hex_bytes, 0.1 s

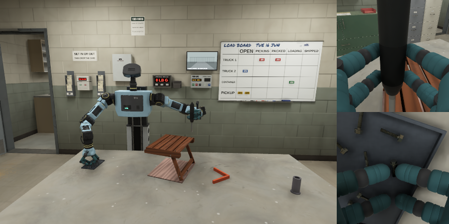R -555 629 1329, 0 100 1, -99 0 -11, 4, tips 19 -10 109, 19 10 109, -19 10 109, -19 -10 109. L 168 276 1370, -44 1 -90, -90 1 44, 22, tips 18 19 130, 19 -19 130, -19 -19 130, -19 19 130. Base. Camera 625, 0 18 98, 100 0 0

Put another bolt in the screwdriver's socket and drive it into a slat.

8007FD809800800800F73800800800800800800800800800800800800800800800800800800F03800800800800800800800800800800800800800800800
